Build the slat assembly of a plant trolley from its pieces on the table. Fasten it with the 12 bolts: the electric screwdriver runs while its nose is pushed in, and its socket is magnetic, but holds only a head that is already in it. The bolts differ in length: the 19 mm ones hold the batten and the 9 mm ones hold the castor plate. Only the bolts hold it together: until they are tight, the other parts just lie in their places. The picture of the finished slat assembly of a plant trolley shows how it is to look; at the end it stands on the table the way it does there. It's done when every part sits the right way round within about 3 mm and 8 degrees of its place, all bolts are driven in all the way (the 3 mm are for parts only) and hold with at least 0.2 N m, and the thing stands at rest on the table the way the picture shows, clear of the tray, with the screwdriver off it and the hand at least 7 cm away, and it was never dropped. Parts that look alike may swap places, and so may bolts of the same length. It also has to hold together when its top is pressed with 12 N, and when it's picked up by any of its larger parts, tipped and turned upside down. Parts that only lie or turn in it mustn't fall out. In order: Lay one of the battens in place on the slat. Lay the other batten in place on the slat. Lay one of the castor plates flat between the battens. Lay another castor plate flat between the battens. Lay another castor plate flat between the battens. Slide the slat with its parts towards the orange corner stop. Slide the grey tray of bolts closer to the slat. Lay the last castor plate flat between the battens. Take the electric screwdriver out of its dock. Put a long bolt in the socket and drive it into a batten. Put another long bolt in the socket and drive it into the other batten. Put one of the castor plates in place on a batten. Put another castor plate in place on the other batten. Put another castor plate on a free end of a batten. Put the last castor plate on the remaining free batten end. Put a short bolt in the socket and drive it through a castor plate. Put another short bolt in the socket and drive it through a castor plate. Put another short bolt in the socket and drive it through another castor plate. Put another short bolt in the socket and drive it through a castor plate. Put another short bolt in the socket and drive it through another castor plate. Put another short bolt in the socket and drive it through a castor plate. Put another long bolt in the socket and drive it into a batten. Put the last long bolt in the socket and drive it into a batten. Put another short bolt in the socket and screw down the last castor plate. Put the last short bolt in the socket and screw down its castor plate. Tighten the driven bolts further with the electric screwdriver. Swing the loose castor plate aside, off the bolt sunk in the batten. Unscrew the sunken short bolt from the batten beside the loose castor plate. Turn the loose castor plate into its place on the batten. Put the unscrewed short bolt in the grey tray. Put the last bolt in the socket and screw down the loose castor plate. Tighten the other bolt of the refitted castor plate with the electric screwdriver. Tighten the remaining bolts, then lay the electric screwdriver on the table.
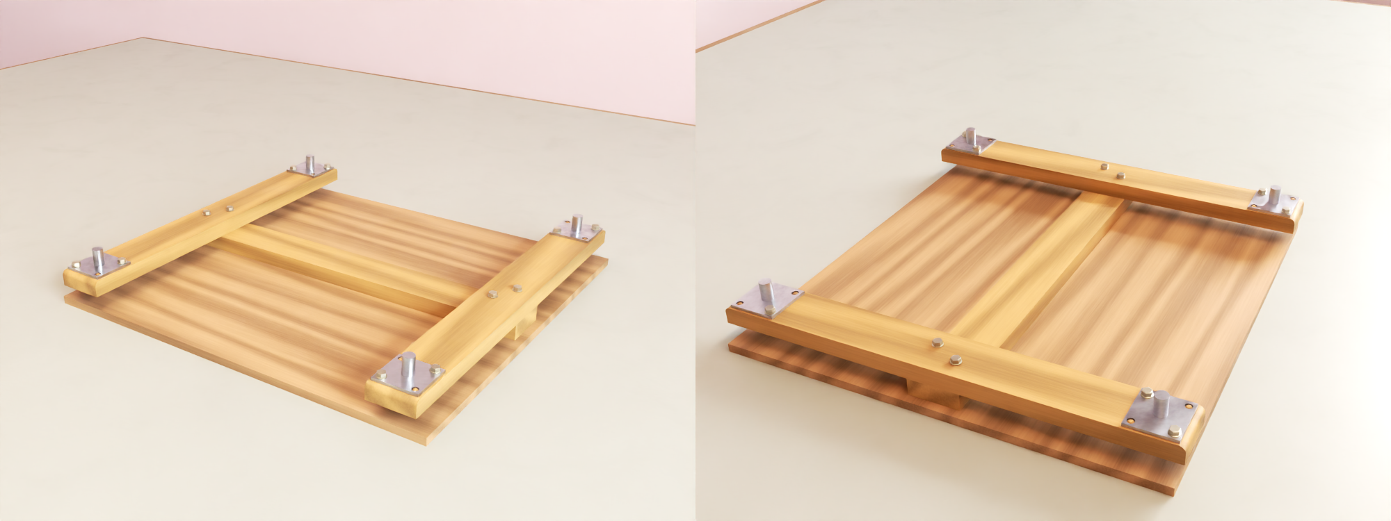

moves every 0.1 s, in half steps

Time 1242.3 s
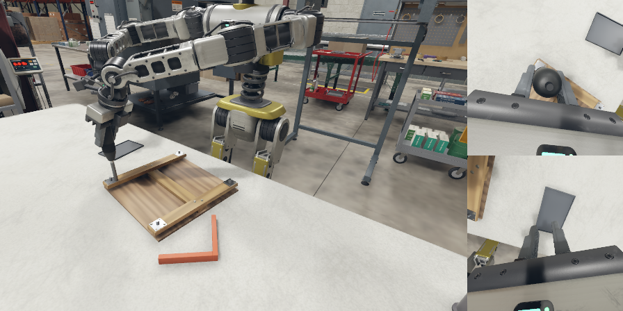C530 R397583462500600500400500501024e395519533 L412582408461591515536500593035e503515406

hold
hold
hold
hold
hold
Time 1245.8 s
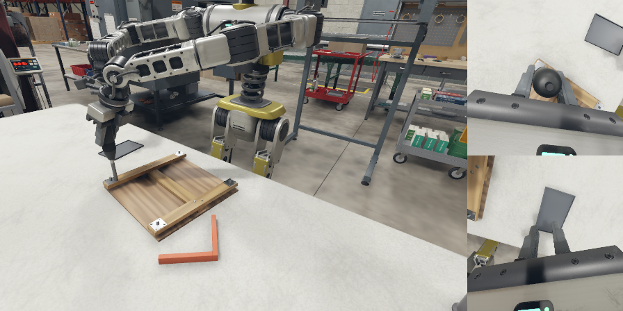C530 R396583462500600500400500501024e395519533 L413581407458590515536501593035e504514404

L531500488510500525500
L537502485513500532500e582516443
L540504485514502534500
L539506486512500533500
L530504490510500525500
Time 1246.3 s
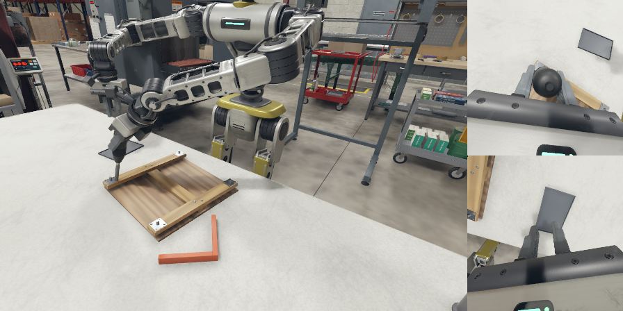C530 R397583462500600500400500501024e395518533 L423582403434571525535500593035e526521391

L518500494506500513500
L507490497503500507500
L503482499
L503470499
L503464502500502500500
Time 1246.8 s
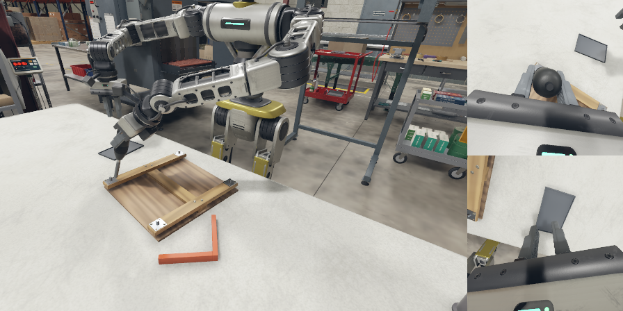C530 R397583462500600500400500501024e395518533 L424578403431568526536500593035e532522389

L506460509498506499500
L511464521496512495500e501470491
L516474536494520494500
L521488550493528493500
L526494561490532494500
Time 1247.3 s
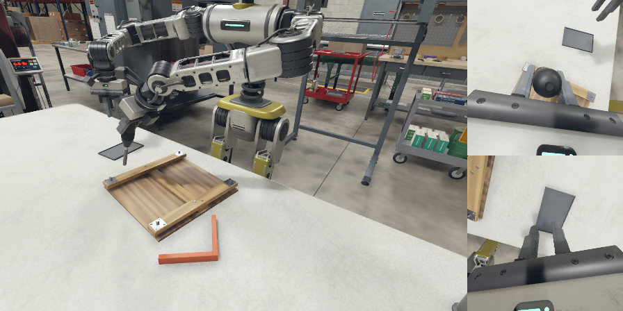C530 R397583462500600500400500501024e395519533 L428572411440572534551502586035e532517387

L530496566488536493500e490482501
L532498567489536491500
L532500567489536491500
L531500568489536491500
L529498567489536491500
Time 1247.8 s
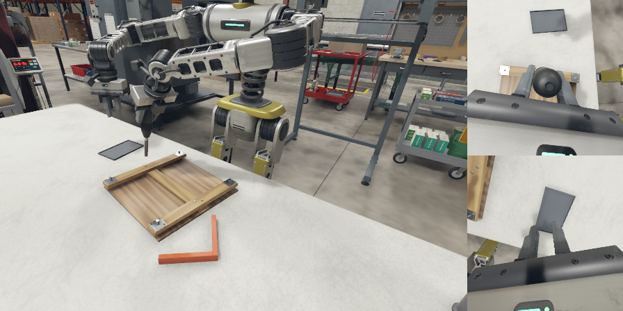C530 R397583462500600500400500501024e395519533 L437571429459580543577505564035e529513388

L529498567489536491500e469482512
L531502568489536491500
L532502567489536491500
L531500564489536491500
L529498560489534491500e462484519
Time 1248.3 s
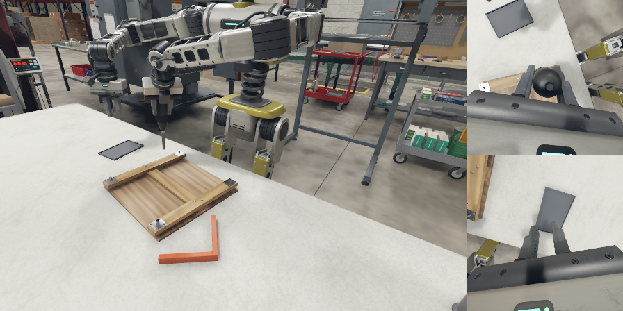C530 R397583462500600500400500501024e395518533 L445572447480588544594503535035e520510392

L529502556489532491500
L527506545491528492500
L518508535494522494500
L511514521498512496500
L505514510498504499500
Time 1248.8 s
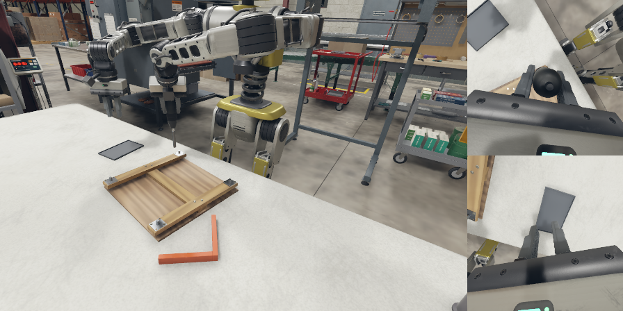C530 R397583462500600500400500501024e395520534 L450575456494591541599500516035e513509396

hold
hold
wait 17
L500500500
L500506500
L500514500
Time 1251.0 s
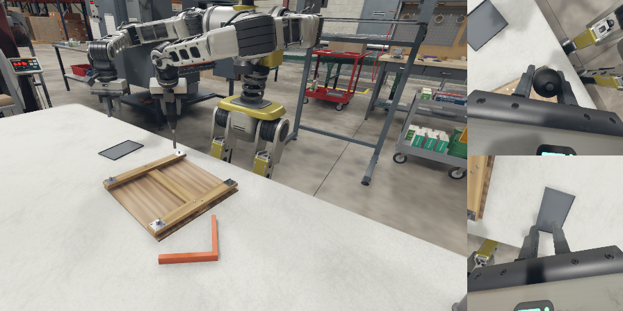C530 R397583462500600500400500501024e395520534 L450576456493591540599500516035e513509396

L500518500
L500516500
L498512499
L498508499
L500504500
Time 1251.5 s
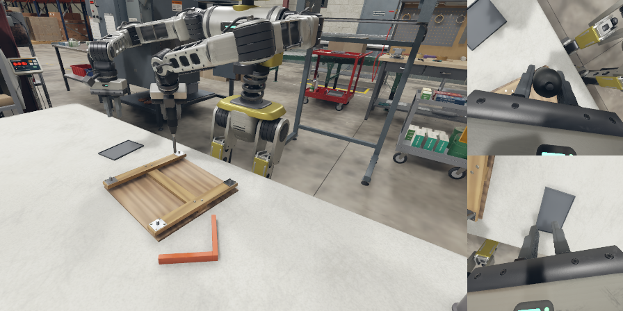C530 R397583462500600500400500501024e395520534 L450580456493591540599500516035e513512397

L501500503
L500500500
L500500496
L502500497
L504500500
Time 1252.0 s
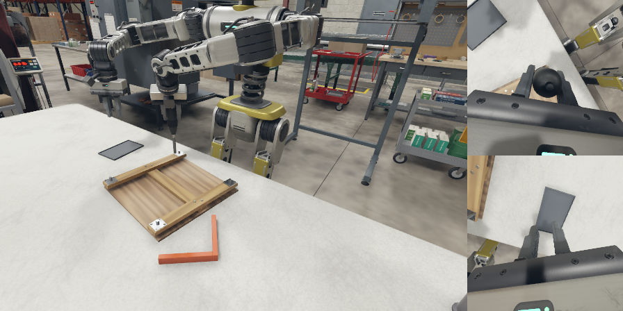C530 R397583462500600500400500501024e395520534 L450580456493591541599500516035e513512396

L501502503
L499502502501502498500
hold
L503502499
hold
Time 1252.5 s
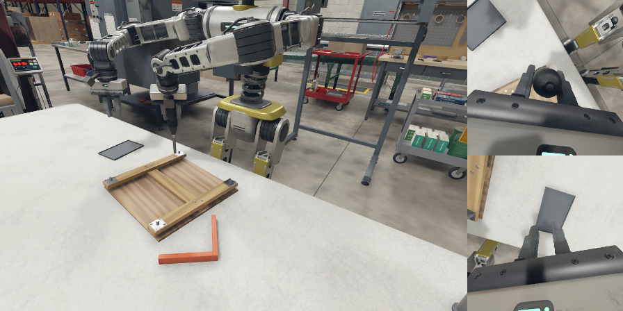C530 R397583462500600500400500501024e395520534 L450580456493591541599500515035e513513397

L500502500
L499506502
L499512502
L500514500
L500516500
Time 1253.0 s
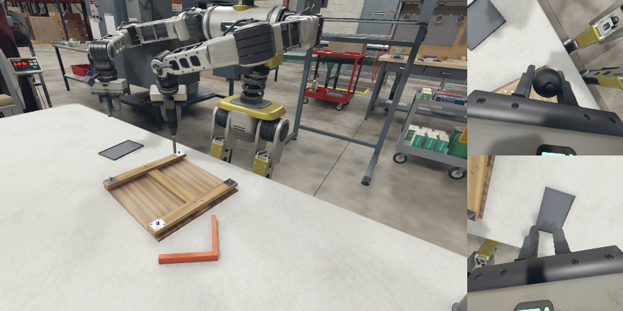C530 R397583462500600500400500501024e395520534 L450581456494591541599500515035e513513397

hold
hold
hold
L500510500500500500500
hold
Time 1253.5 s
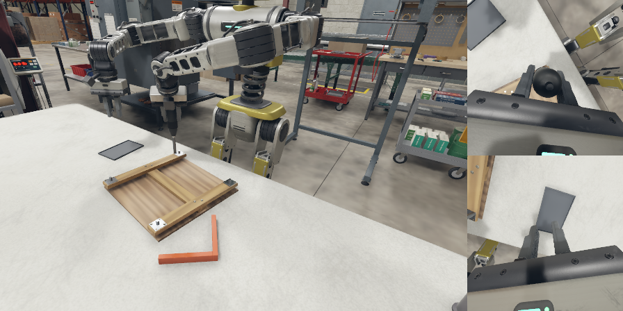C530 R397583462500600500400500501024e395520534 L450582456494591541599500516035e513514397

hold
hold
hold
hold
hold
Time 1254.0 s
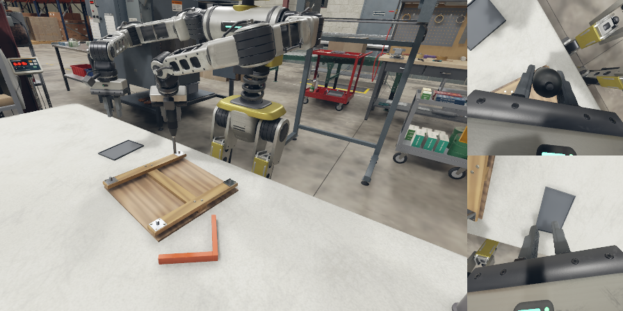C530 R397583462500600500400500501024e395520534 L450582456494591541599500516035e513514397

hold
hold
hold
hold
hold
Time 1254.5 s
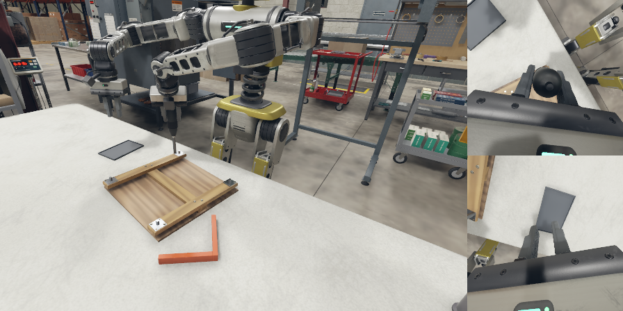C530 R397583462500600500400500501024e395520534 L450582456494591541599500516035e513514397

hold
hold
hold
hold
hold
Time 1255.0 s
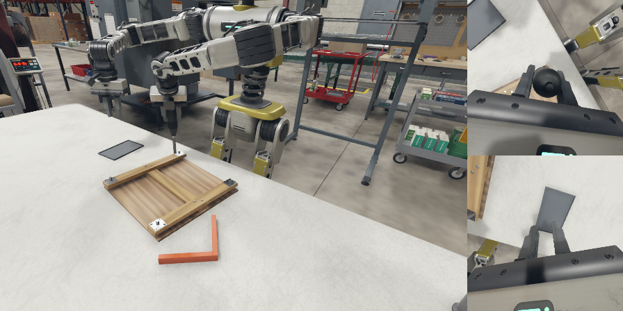C530 R397583462500600500400500501024e395520534 L450582456494591541599500516035e513514397

hold
hold
hold
hold
hold
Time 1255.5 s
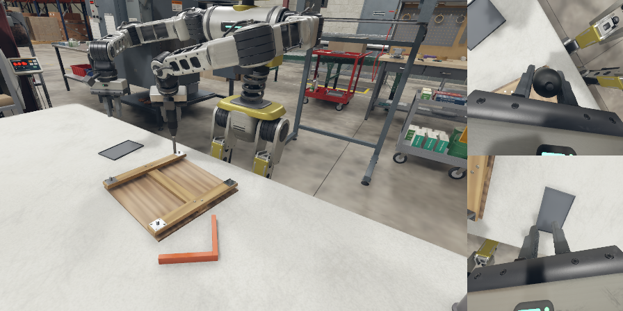C530 R397583462500600500400500501024e395520534 L450582456494591541599500516035e513514397

hold
hold
hold
hold
hold
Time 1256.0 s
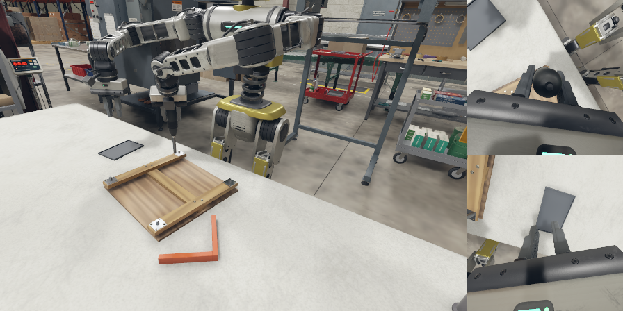C530 R397583462500600500400500501024e395520534 L450582456494591541599500516035e513514397

hold
hold
hold
hold
hold
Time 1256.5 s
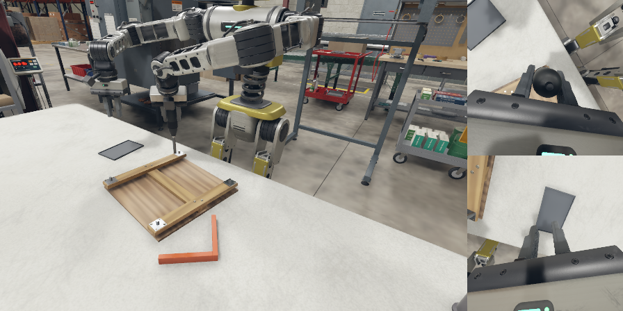C530 R397583462500600500400500501024e395520534 L450582456494591541599500516035e513514397

hold
hold
hold
hold
hold
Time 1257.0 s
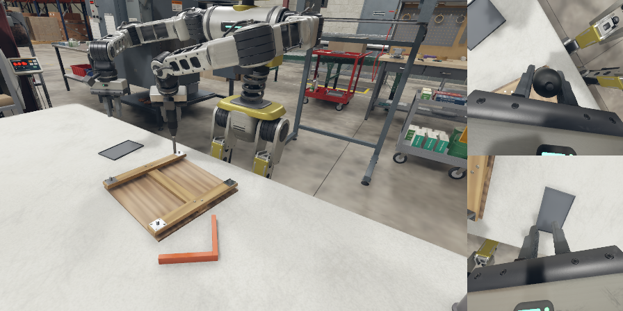C530 R397583462500600500400500501024e395520534 L450582456494591541599500516035e513514397

hold
hold
hold
hold
hold
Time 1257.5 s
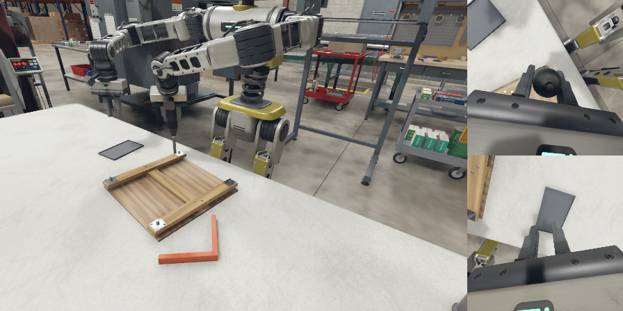C530 R397583462500600500400500501024e395520534 L450582456494591541599500516035e513514397

hold
hold
hold
hold
hold
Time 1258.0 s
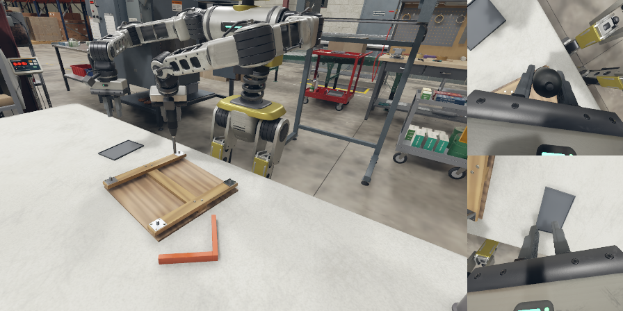C530 R397583462500600500400500501024e395520534 L450582456494591541599500516035e513514397

hold
hold
hold
hold
hold
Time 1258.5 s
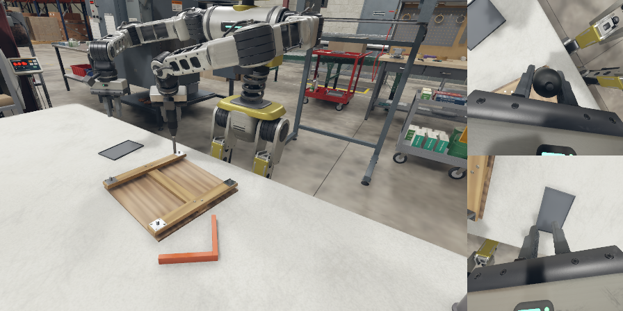C530 R397583462500600500400500501024e395520534 L450582456494591541599500516035e513514397

hold
hold
hold
hold
hold
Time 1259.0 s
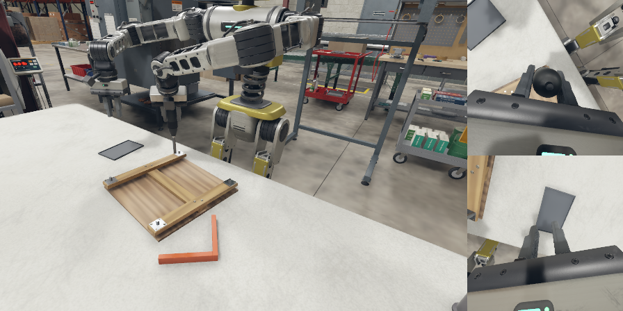C530 R397583462500600500400500501024e395520534 L450582456494591541599500516035e513514397

hold
L502508501
L502502501
L503496499502500501500
L510494495506500509500
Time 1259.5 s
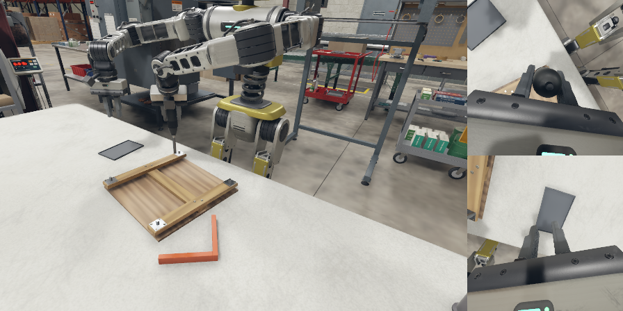C530 R397583462500600500400500501024e395520534 L450581456493591541599500516035e513513396

L520496487511500516500e547508470
L529500480519500523500
L533502478521500527500
L535504477522500530500
L534506479521502527500
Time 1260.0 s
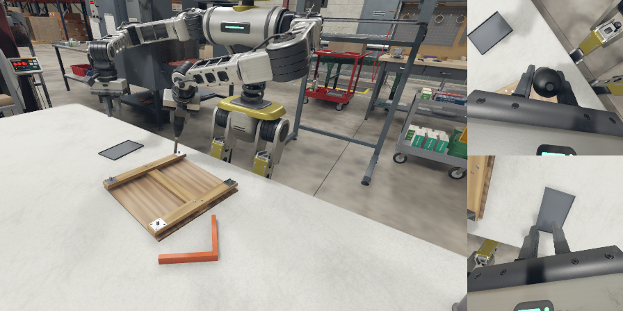C530 R397583462500600500400500501024e395520534 L457581451474580554596520518035e533520387

L524504484515502518500
L512498491508500510500
L505490496
L501482498e504488498
L500470500
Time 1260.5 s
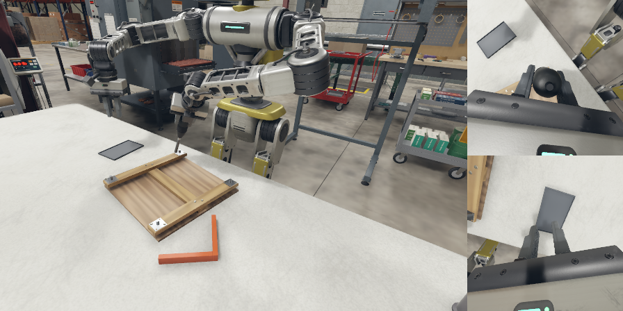C530 R396583462500600500400500501024e395520534 L461581448467573560595526519035e542524385

L499464502
L498466503498500496500
L497470508494500491500
L494482513490500486500
L494496517487500480500e445460509
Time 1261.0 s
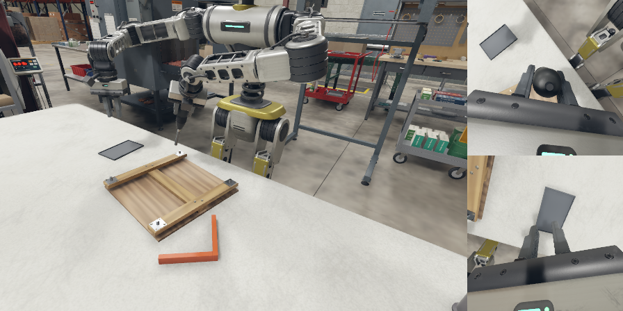C530 R397583462500600500400500501024e395519533 L460573450471577557596522518035e538517385

L492504521482500475500
L494508522481500474500
L495508520482500475500
L495508516485500479500
L495504511490500486500
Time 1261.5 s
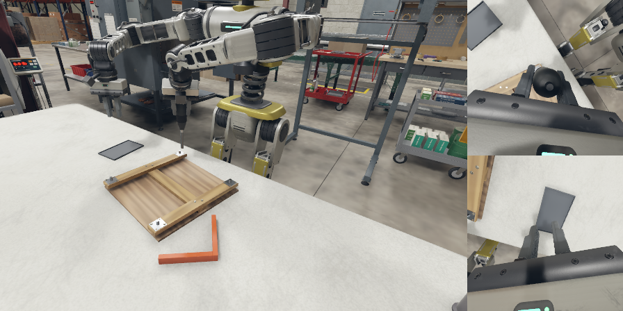C530 R397583462500600500400500501024e395520534 L459575455490590543599503516035e521509391

L497502508495500492500
L498500503498500496500
L499498502
hold
hold
